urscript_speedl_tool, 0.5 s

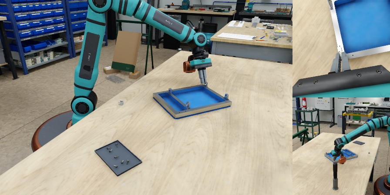R 320 468 1156, 17 90 -40, -92 0 -39, 6. Base. Camera 518, 0 44 90, 100 0 0

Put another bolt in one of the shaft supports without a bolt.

speedl(in_tool([-0.003, -0.001, 0.004, 0.00, 0.00, 0.00]), a=5)
rq_move(255)
set_base([0.000, 0.000, 0.000])
